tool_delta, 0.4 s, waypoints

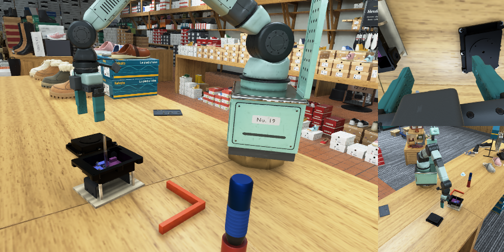R -287 229 760, 1 100 0, -73 1 69, 94. Camera 389, 1 32 95, 100 -4 0

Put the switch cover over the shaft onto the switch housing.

R449607580499500501500
